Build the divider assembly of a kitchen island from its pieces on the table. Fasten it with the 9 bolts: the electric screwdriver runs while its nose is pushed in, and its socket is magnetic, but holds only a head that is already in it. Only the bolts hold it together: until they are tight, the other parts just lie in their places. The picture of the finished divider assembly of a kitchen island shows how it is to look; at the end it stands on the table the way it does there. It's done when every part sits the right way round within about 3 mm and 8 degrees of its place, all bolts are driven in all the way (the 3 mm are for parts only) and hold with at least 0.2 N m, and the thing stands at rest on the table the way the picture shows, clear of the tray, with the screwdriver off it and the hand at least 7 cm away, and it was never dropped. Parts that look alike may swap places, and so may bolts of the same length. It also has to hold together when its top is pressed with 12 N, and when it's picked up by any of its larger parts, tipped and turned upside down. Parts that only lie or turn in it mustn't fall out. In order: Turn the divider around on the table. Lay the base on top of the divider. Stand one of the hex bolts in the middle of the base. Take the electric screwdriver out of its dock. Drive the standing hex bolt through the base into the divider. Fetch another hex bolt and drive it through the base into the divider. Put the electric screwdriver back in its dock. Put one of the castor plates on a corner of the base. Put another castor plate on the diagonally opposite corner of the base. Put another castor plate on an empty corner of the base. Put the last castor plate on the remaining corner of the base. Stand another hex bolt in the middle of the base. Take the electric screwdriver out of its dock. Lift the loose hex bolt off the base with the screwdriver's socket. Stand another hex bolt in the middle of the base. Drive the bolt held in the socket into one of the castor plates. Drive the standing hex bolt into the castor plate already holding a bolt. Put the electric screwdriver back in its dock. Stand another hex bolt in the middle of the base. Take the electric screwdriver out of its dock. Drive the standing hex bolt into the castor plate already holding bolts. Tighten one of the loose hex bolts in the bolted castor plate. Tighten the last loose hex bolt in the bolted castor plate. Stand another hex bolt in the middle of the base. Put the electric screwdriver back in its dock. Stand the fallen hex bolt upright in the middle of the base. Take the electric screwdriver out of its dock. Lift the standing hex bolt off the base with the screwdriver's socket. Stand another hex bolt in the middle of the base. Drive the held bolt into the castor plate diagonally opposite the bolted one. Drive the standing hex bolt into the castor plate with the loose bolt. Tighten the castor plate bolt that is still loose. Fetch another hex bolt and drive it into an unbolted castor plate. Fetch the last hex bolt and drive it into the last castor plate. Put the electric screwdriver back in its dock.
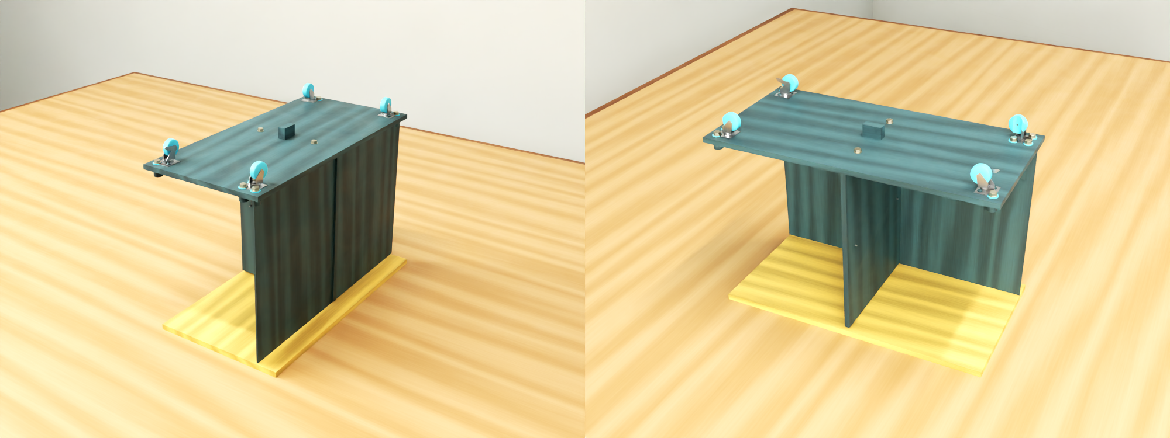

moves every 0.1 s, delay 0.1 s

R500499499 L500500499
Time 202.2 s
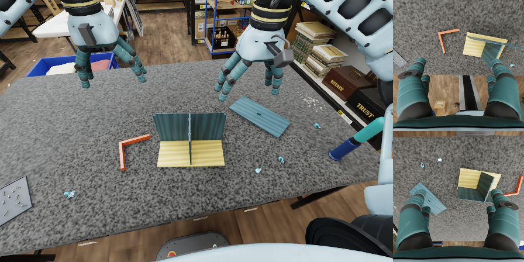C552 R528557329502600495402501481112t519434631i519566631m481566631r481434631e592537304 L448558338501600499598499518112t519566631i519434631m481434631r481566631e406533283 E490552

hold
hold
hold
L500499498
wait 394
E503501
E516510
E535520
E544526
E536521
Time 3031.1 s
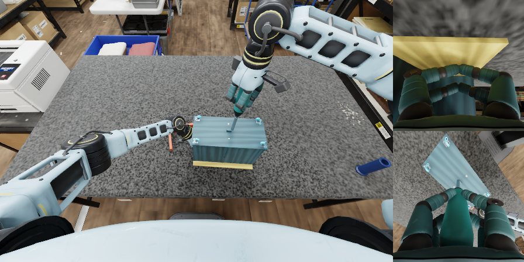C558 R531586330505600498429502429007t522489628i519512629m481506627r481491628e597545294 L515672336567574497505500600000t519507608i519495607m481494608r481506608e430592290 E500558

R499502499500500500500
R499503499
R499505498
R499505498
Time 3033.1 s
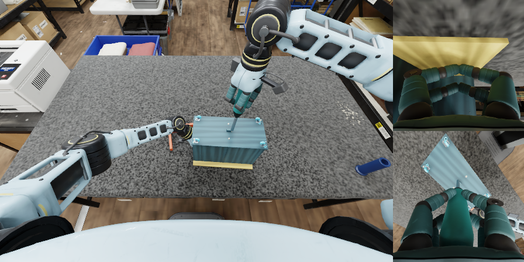C558 R531587330506600497430502429007t522489628i519512629m481506627r481491628e597546294 L515672337567574497505499600000t519507608i519495607m481494608r481506608e430592290 E500558

R501497499
R501497499
hold
hold
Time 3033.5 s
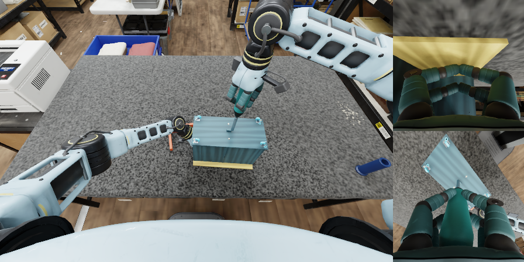C558 R531587330505600497429502429007t522489628i519512629m481506627r481491628e597545294 L515672336567574497505500600000t519507608i519495607m481494608r481506608e430592290 E500558

hold
hold
hold
hold
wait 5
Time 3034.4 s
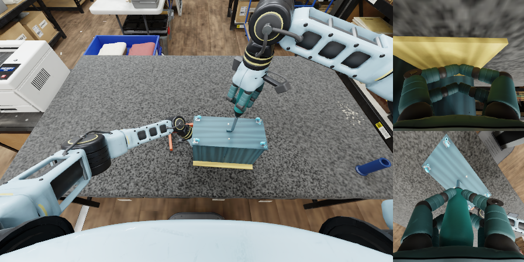C558 R531586330505600497429502429007t522489628i519512629m481506627r481491628e598545294 L515672336567574497505500600000t519507608i519495607m481494608r481506608e430592290 E500558

hold
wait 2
R499497499
R500491499
R501484500
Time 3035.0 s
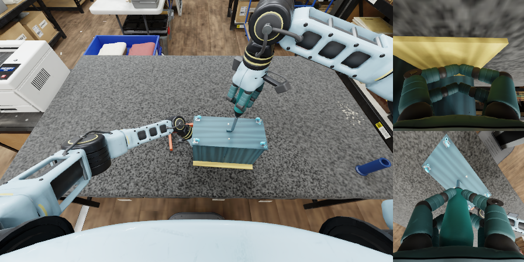C558 R531586330505600497429502429007t522489628i519512629m481506627r481491628e598545294 L515672336567574497505500600000t519507608i519495607m481494608r481506608e430592290 E500558

R511480502
R520480505
R525483507
R524487507
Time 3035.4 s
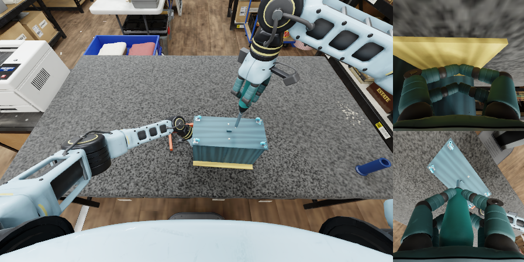C558 R535581331505600497429502429007t522489628i519512629m481506627r481491628e599544293 L515672336567574497505500600000t519507608i519495607m481494608r481506608e430592290 E500558

R516492505
hold
hold
R500498499
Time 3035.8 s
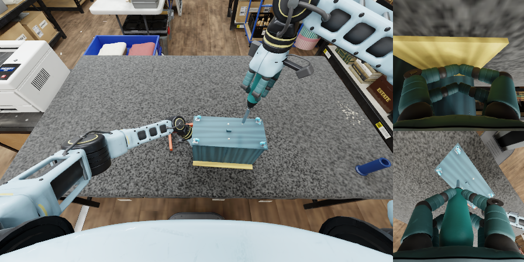C558 R540579333505600497429501429007t522489628i519512629m481506627r481491628e601543291 L515672336567574497505500600000t519507608i519495607m481494608r481506608e429592290 E500558

hold
hold
hold
hold
hold
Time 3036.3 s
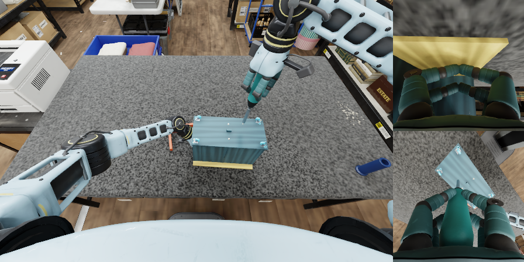C558 R540579333505600497429502429007t522489628i519512629m481506627r481491628e601543290 L515672336567574497505500600000t519507608i519495607m481494608r481506608e430592290 E500558

hold
hold
hold
hold
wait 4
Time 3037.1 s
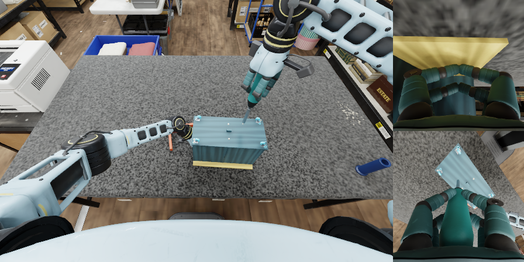C558 R540579333505600497429502429007t522489628i519512629m481506627r481491628e601543290 L515672336567574497505500600000t519507608i519495607m481494608r481506608e430592290 E500558

hold
hold
hold
hold
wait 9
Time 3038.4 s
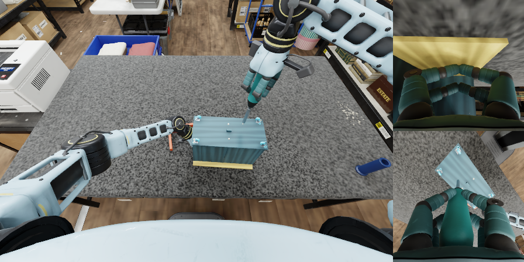C558 R540579333505600497429502429007t522489628i519512629m481506627r481491628e601543290 L515672336567574497505500600000t519507608i519495607m481494608r481506608e430592290 E500558

hold
hold
hold
hold
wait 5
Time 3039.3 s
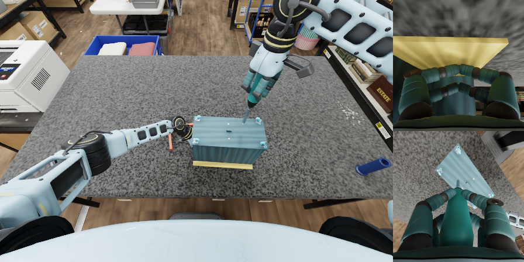C558 R540579333505600497429502429007t522489628i519512629m481506627r481491628e601543290 L515672336567574497505500600000t519507608i519495607m481494608r481506608e430592290 E500558

hold
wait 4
R504497500
R512495502
R522494505
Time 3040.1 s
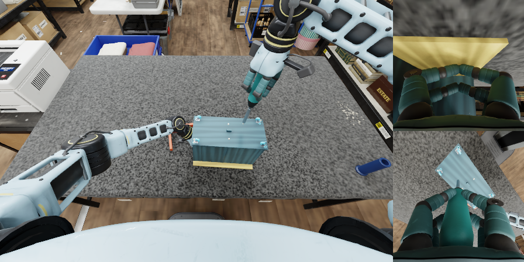C558 R541579333505600497429502429007t522489628i519512629m481506627r481491628e602543290 L515672336567574497505500600000t519507608i519495607m481494608r481506608e430592290 E500558

R532494507
R538496508501500500500
R541499509
R537501509
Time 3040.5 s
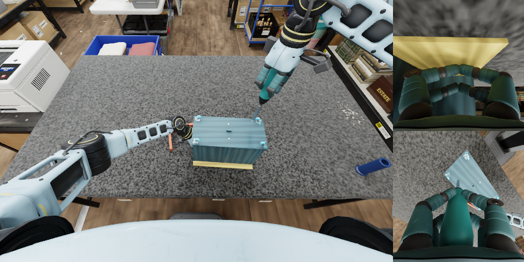C558 R551578336505600498429502429007t522489628i519512629m481506627r481491628e605543287 L515672336567574497505500600000t519507608i519495607m481494608r481506608e430592290 E500558

R530502507
R520501504
R511500502
hold
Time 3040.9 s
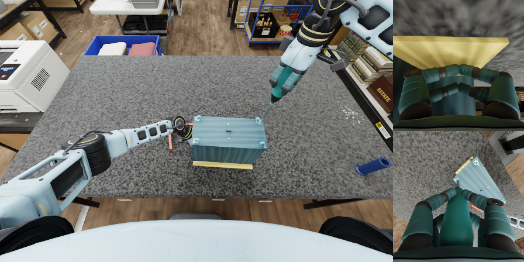C558 R560579339504600498429502429007t522489628i519512629m481506627r481491628e609544283 L515672336567574497505500600000t519507608i519495607m481494608r481506608e429592290 E500558

hold
hold
hold
hold
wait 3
